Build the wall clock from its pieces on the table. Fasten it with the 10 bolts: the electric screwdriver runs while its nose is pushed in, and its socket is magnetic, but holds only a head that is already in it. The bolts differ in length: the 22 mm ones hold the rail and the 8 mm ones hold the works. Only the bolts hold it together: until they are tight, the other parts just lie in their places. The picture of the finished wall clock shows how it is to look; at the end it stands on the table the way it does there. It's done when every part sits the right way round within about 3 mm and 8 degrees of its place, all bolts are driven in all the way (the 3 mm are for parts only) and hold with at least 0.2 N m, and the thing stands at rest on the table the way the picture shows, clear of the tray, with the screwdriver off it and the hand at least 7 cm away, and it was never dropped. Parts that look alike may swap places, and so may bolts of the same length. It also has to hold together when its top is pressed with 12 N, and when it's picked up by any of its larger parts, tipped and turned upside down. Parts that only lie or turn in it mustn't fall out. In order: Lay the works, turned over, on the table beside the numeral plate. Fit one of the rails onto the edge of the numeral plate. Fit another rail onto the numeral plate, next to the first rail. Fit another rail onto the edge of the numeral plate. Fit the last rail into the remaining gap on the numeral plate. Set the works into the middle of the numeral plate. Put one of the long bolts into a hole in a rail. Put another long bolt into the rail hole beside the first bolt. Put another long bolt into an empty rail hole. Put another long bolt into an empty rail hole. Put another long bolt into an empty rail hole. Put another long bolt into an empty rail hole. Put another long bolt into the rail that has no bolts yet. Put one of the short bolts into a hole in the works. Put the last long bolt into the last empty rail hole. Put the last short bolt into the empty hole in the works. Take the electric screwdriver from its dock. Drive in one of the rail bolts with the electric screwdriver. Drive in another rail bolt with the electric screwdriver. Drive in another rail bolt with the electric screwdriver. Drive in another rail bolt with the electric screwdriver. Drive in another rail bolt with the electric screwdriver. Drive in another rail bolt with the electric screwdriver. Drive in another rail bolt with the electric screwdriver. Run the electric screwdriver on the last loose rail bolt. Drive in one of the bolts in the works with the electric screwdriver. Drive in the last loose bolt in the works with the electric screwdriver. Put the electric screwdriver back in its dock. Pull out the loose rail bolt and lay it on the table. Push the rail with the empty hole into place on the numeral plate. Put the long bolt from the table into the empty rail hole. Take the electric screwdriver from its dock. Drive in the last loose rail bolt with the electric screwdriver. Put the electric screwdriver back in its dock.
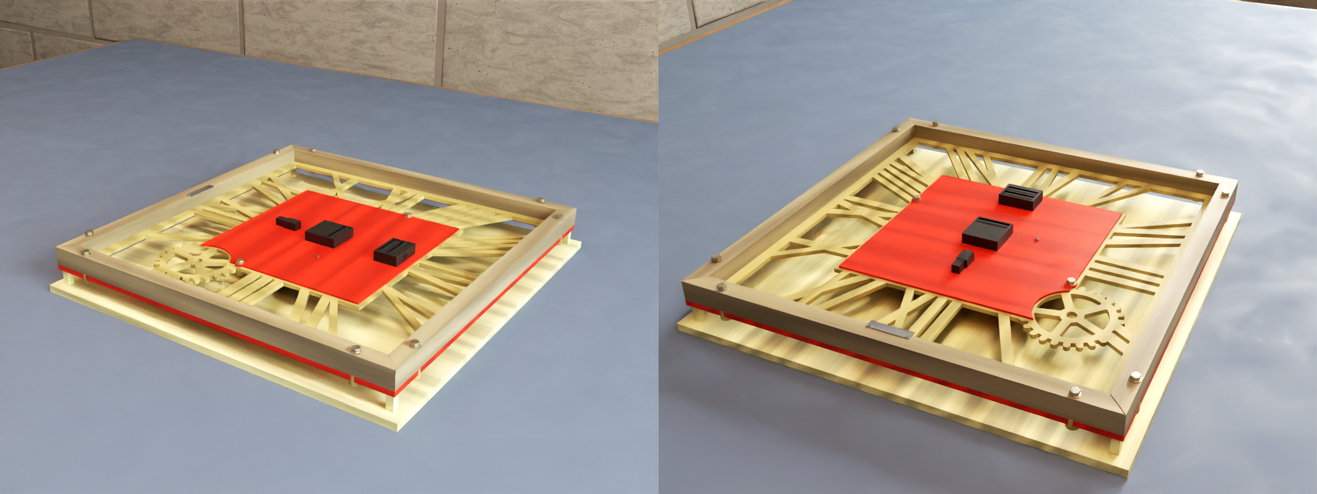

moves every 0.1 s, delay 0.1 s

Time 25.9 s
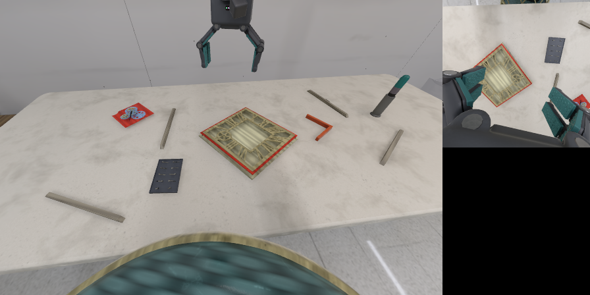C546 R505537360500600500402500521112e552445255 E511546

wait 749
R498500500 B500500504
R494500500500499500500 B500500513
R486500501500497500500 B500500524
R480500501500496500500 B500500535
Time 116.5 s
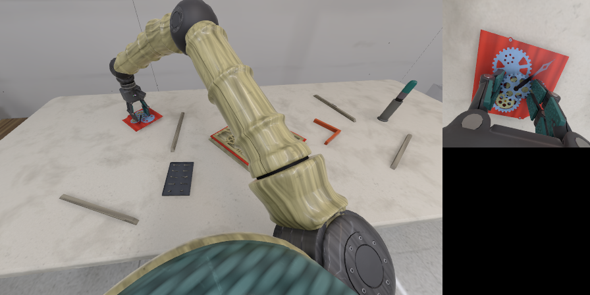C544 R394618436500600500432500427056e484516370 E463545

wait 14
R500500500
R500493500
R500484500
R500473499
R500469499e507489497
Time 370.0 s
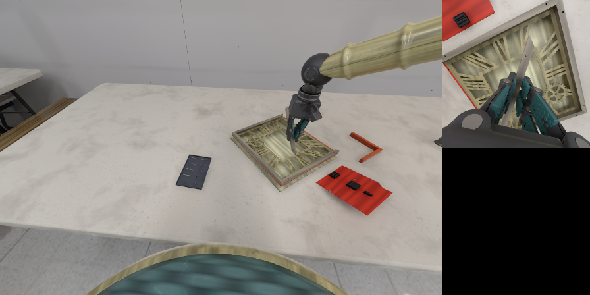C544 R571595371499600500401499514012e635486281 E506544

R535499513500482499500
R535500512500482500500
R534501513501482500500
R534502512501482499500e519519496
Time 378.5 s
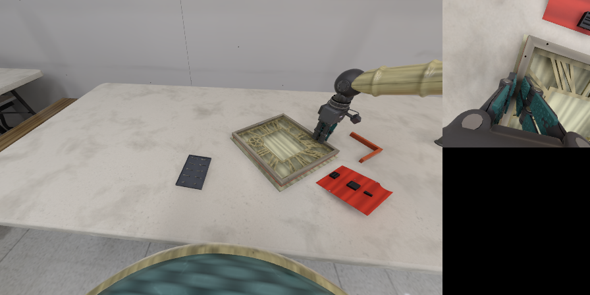C544 R605611381500600501412500452012e654508280 E506544

hold
hold
hold
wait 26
R499500500500500500514
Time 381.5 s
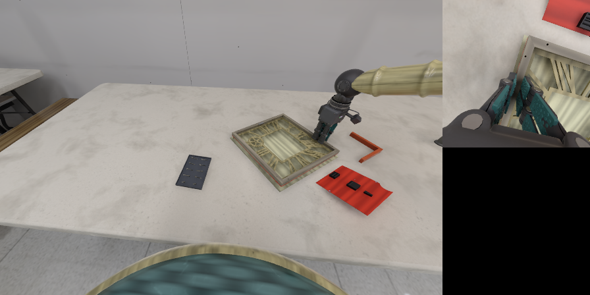C544 R605611381500600500412500452012e654508280 E506544

R499500500500500500509
hold
hold
hold
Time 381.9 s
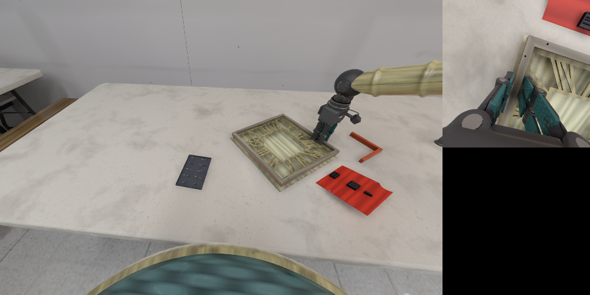C544 R605611381499600500412500452021e654508280 E506544

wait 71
R500493499
R500483498500500500525
R499473496500503499500e499492491
R499467494499509499500
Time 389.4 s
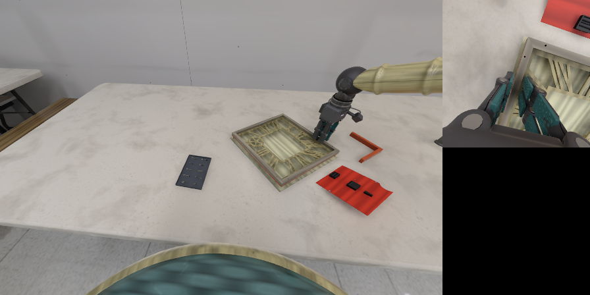C544 R605606380500600500412500452036e654506277 E506544

R500474491498518499500
R501488487498526499500
R501498484498530498500e495487490
R501499483498531498500
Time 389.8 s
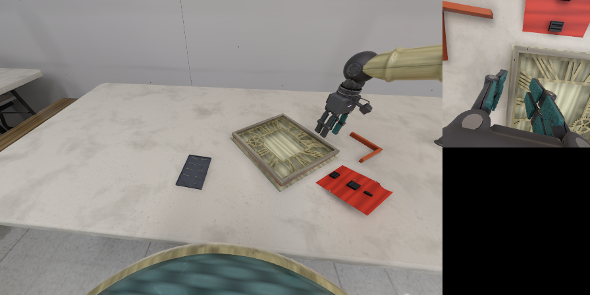C544 R606597376501600498402501481046e651500272 E506544

R500499482498531498500
R500498482499531497500e493485490
R500498482499532497500
R502499483499532497500
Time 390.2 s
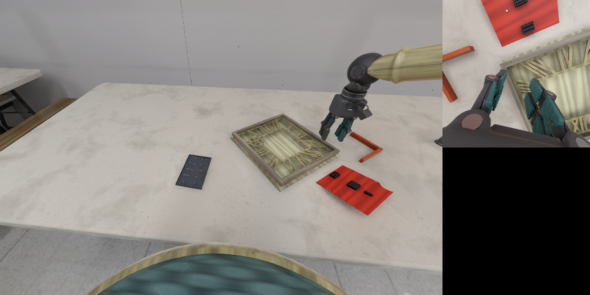C544 R606597368503600496404504527046e648493268 E506544

R501499482499531497500e489483491
R501497482499531497500
R502498482499531497500e487482490
R501499482499531496500
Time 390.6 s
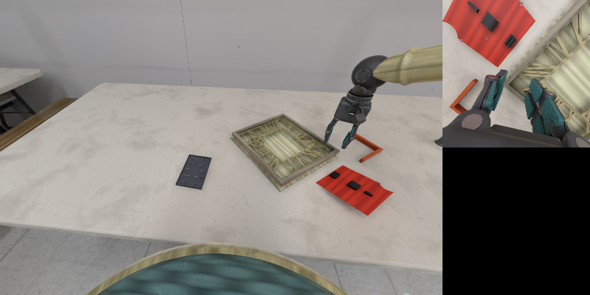C544 R607596360504600493428508568046e643485263 E506544

R500499482499531496500e483481492
R500497482499531496500
R501498482500531495500e481480492
R501499481500531495500
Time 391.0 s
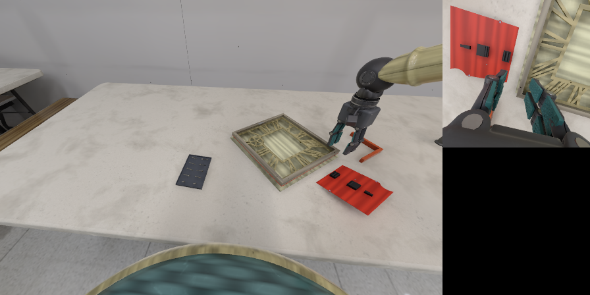C544 R607596352506599489467512594046e635476260 E506544

R501499482500531495500
R501498482500531495500e475480494
R501497483500530495500
R501498482500530494500e473480495
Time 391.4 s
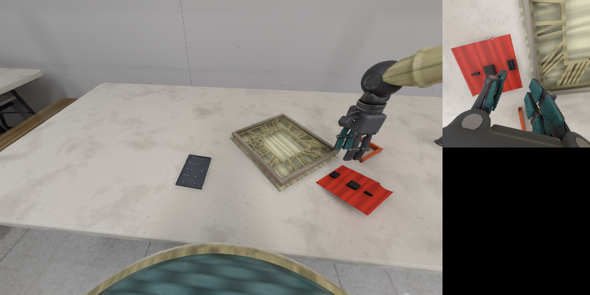C544 R608595344508599486514512598046e624467257 E506544

R501498483500531494500
R500498483501531494500e468481497
R500498483501530494500
R501498483501530493500e466483499
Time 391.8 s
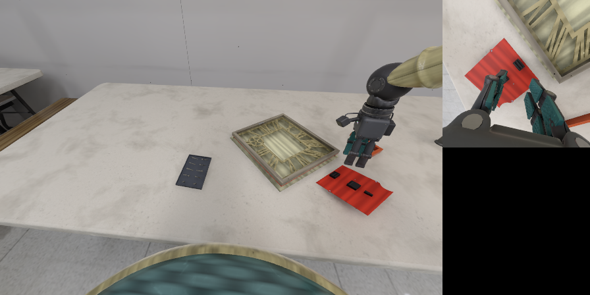C544 R608595337509598483558508581046e610459256 E506544

R501503483501529493500e458482506
R502510482500526494500e446482516
R502515485500518496500e449488522
R502518491500508498500e464496523
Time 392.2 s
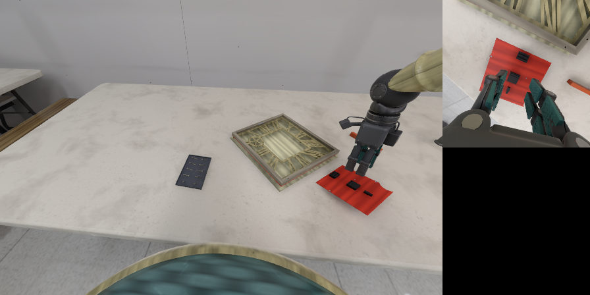C544 R609598329511597480586501552046e591452262 E506544

R503514496e480500517
R502507498
hold
hold
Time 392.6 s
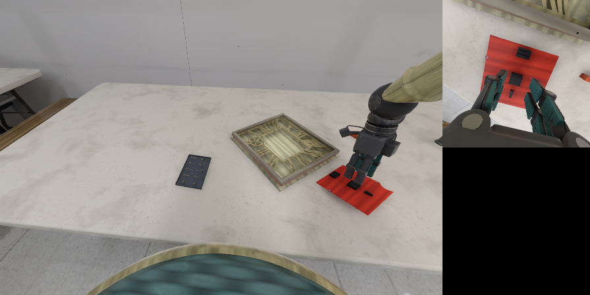C544 R610602327511597480588500548046e586452266 E506544

hold
hold
hold
hold
hold
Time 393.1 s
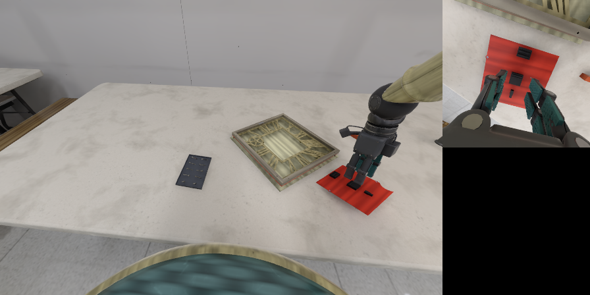C544 R610602328511597480587500548046e586452266 E506544

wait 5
R500502500500500500492
R500509498e491501511
R501516495e485502518
R501517495
R501516496
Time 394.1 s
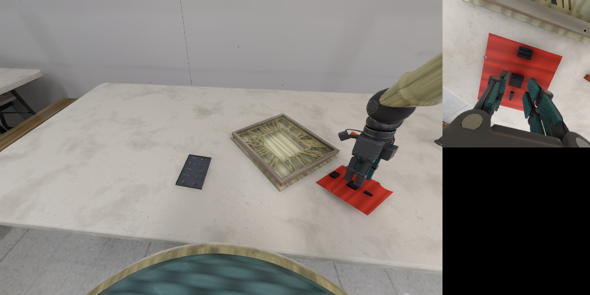C544 R610607326511597479587500548038e582453272 E506544

R502513496
R501510497
hold
hold
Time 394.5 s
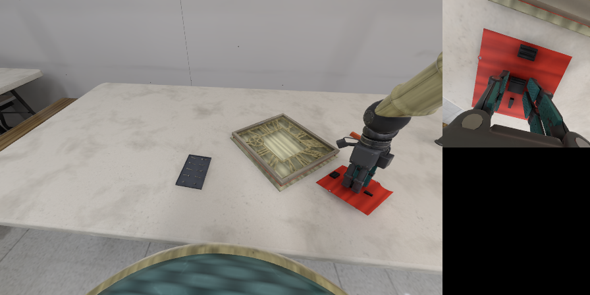C544 R610612325511597480587500548038e583455275 E506544

R500500500500499500462
hold
hold
hold
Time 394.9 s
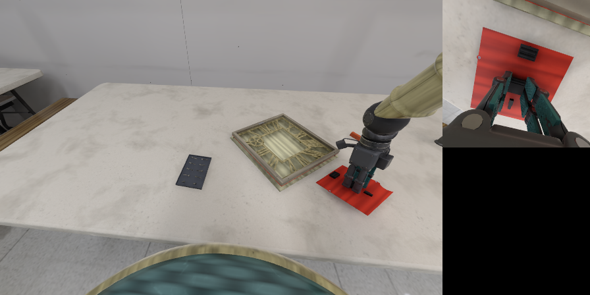C544 R611612325511597480587500549028e583455275 E506544

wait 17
R499498500
R499490500
R499479501e498492481
R498464502500497500500
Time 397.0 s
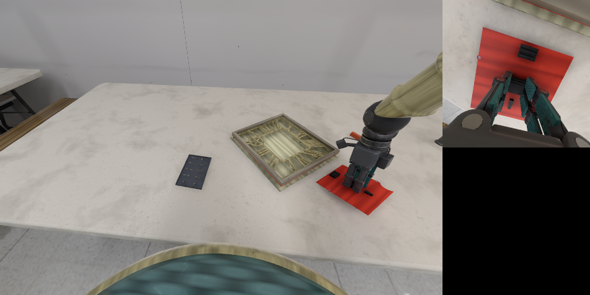C544 R610610325511597480587501549028e582453271 E506544

R496455505500493502500e501487460
R491461511499484504500
R487474517498474506500e524500478
R484488520498470507500
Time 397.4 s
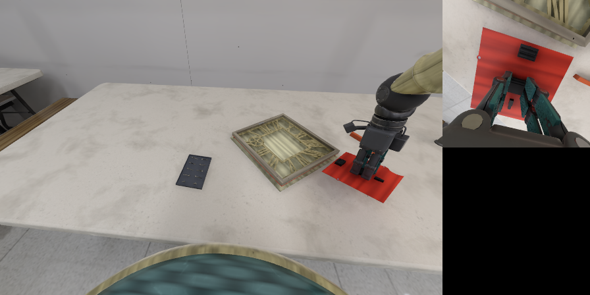C544 R608593329511598481577504564028e586450258 E506544

R483495519499469507500e534509496
R482499517499469507500
R483499518499469507500e533512502
R484500519500469506500
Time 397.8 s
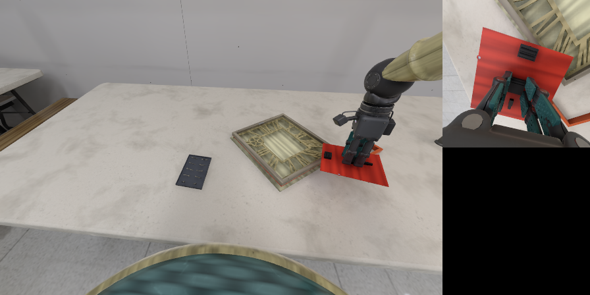C544 R600591337509598484539511591028e599454257 E506544

R484500518500469506500e531515506
R483501517500469506500
R483501518500469506500e529517509
R483500518500469505500
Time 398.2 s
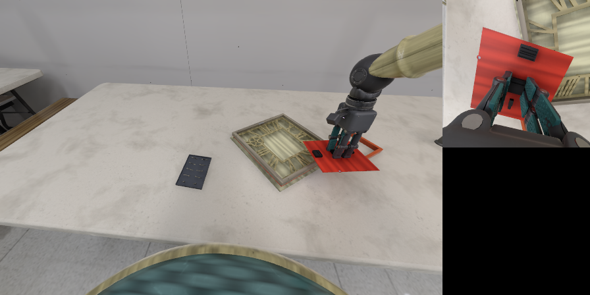C544 R594591345507599487492513599028e611461260 E506544

R484499518500468505500e525517511
R484500518500468505500
R484501519500469505500e522519514
R483501518500469504500
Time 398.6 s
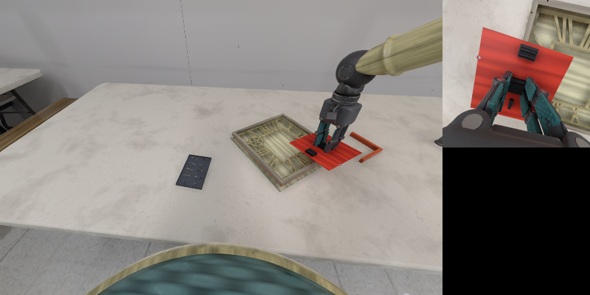C544 R587591353506599490446511584028e621468266 E506544

R483499517501469504500e518518514
R484499517501469504500
R485500517501469504500
R484500518501469504500e514518516
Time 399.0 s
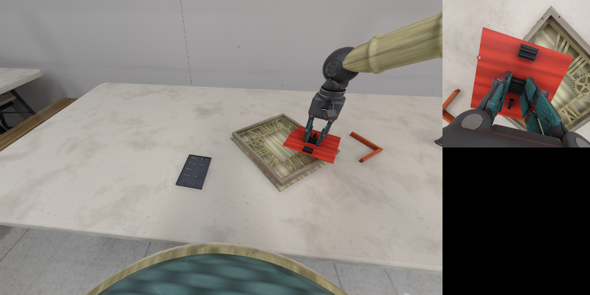C544 R580591361504600493413507550028e627475273 E506544

R483498519502468503500
R484498519502468503500e510517517
R483498518501469503500
R483499518501469502500e506517518
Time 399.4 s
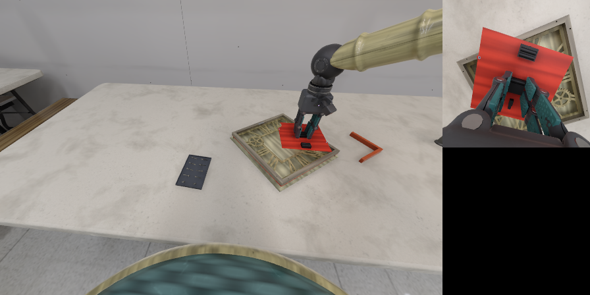C544 R573591369502600496400502504028e631483280 E506544

R484499518502469502500
R485501516502471502500
R487502514502476502500
R491506508502485501500
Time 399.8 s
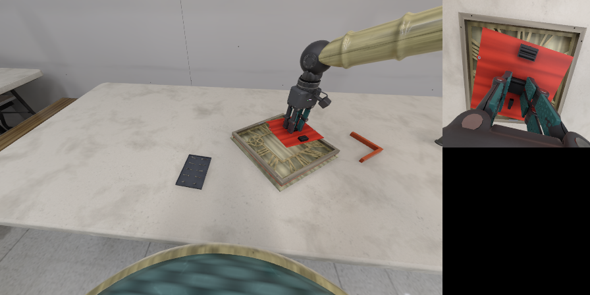C544 R567591377500600499408500461028e632488288 E506544

R496509503501494500500e503507507
R499514500500498500500
R500519500
R500523500
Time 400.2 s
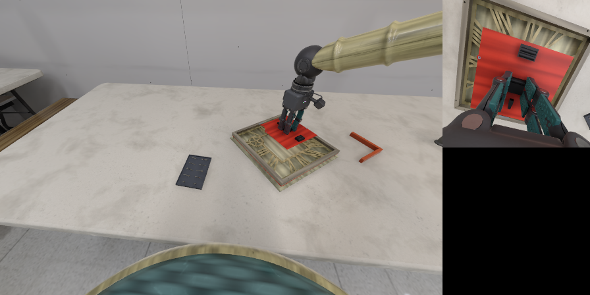C544 R565596378500600500413499451028e633491291 E506544

R500525500
R500523500e500508509
R500519500
R500511500
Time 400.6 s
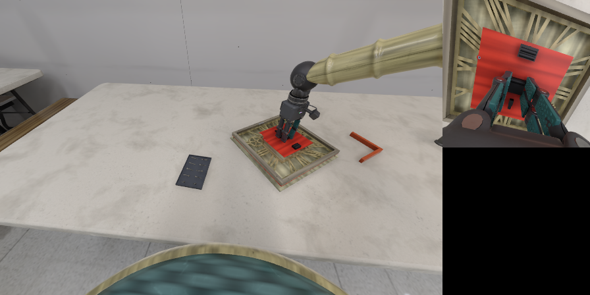C544 R565606378500600499413499452028e632494295 E506544

hold
hold
hold
hold
